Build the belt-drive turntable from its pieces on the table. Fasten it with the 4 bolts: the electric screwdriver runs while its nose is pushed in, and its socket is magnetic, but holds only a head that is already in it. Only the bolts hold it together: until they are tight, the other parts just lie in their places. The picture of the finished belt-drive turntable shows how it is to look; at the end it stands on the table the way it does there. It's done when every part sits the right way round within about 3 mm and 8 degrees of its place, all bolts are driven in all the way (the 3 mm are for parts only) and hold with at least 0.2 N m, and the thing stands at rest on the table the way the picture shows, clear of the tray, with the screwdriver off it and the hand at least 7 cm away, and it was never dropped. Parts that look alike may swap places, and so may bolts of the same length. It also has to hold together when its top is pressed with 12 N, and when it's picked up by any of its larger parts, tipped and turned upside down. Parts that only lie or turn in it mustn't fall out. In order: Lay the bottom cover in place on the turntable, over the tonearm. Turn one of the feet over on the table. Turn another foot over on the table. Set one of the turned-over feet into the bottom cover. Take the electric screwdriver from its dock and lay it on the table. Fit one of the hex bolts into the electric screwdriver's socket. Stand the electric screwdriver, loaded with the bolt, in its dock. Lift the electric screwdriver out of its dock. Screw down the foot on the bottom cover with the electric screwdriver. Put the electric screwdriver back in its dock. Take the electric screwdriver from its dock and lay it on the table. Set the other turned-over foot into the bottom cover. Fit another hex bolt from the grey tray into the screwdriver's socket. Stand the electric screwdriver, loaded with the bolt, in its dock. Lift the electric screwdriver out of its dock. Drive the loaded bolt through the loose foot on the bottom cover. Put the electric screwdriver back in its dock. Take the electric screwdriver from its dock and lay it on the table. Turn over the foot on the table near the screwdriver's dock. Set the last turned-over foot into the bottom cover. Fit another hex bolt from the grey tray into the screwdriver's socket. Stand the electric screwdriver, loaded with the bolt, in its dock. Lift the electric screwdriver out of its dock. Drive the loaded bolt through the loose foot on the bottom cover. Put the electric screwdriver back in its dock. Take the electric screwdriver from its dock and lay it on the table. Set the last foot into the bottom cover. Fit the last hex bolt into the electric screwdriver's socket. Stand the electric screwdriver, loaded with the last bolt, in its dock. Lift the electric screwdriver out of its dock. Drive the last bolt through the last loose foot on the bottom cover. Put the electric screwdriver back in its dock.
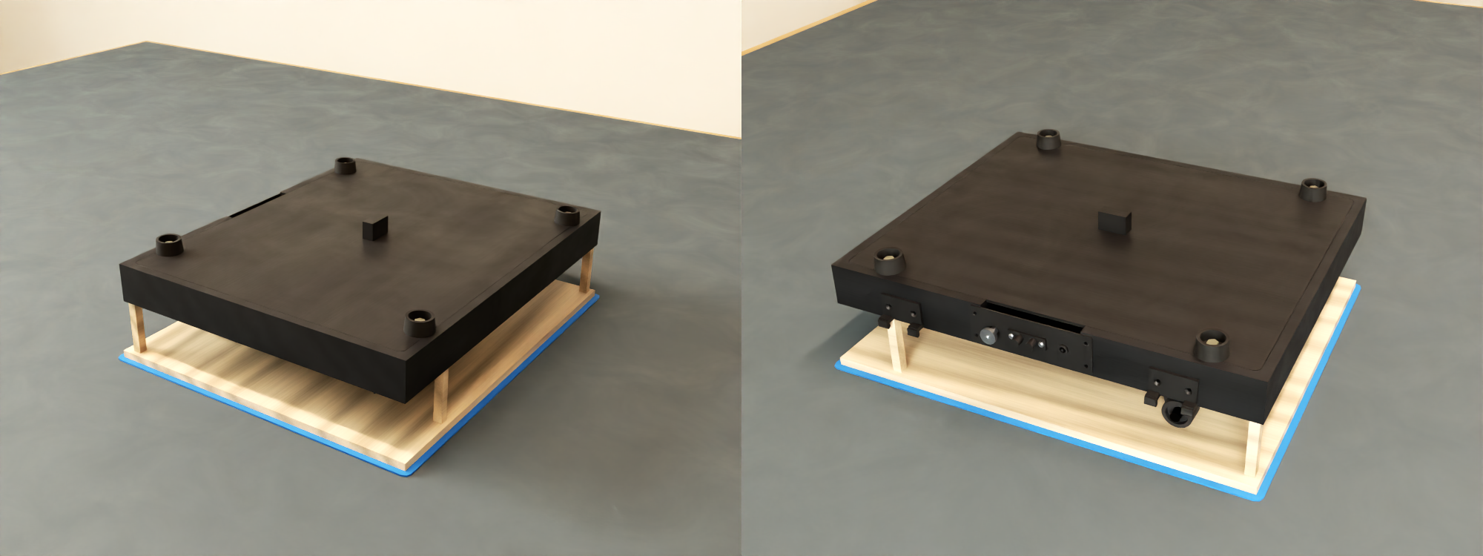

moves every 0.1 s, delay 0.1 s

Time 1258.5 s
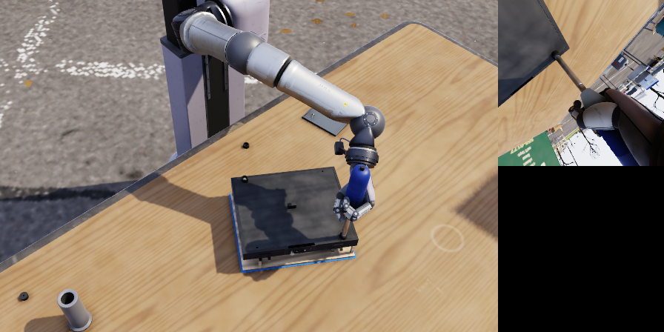C550 R547709393425530441566544439000t531551587i517531568m505530567r492526562e502670473

Ri499506475
Ri499506476
Ri499506475
Ri500506476
Ri500506475
Ri500506476
Ri499506475
Ri499506476
Ri499506475
Ri499506476
Ri499506475
Ri500506476
Ri500506475
Ri500506476
Ri499506475
Ri499506476
Ri499506475
Ri499506476
Ri499506475
Ri500506476
Ri500506475
Ri500506476
Rt498510494i499506475
Ri499506476
Ri499506475
Ri500506476
Ri499506475
Ri500506476
Ri499506475
Ri499506476
Ri499506475
Ri500506476
Ri500506475
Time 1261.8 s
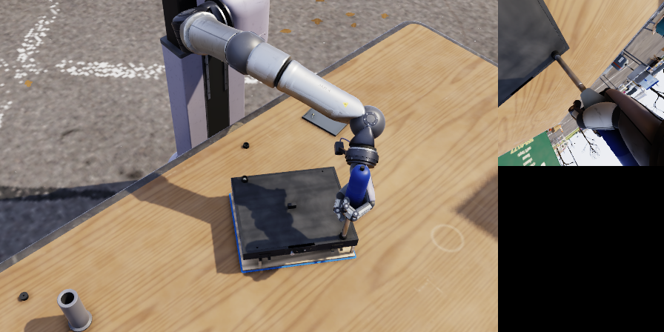C550 R547709393425530441566544439000t531551587i517531568m505530567r492526562e502670473

Ri500506476
Ri499506475
Ri499506476
Ri499506475
Ri499506476
Ri499506475
R500499501i500506476
R500500501i500506475
R499501501i500506476
R499503501i499506475
R499504500i499506476
R499504500i499506475
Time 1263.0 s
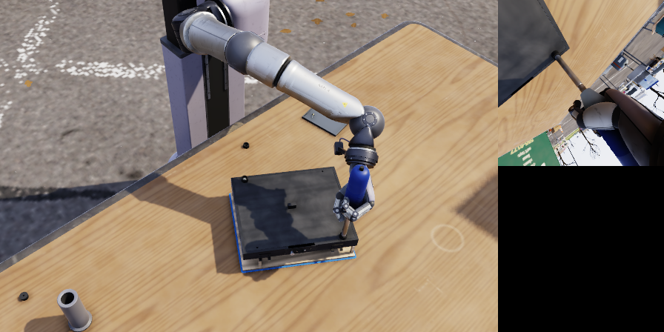C550 R547709393426531441566544439000t531551587i517531567m504530567r492526562e502670473

R500504500t497511495i500506476
R500504499i500506475
Rt497511494i500506476
R501503501i499506475
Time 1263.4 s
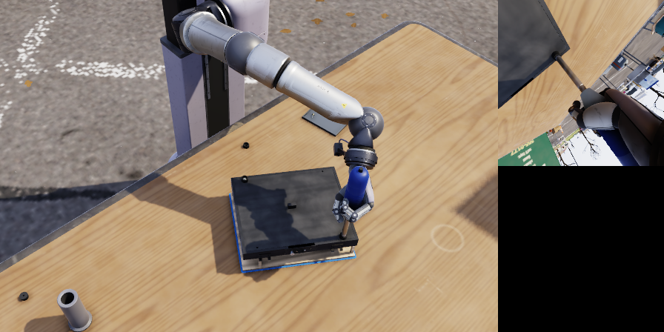C550 R547709393426531441567543439000t531550589i517531567m504530567r492526562e502671473

R501503502i499506476
R500503503i499506475
R499503502i500506476
Ri500506475
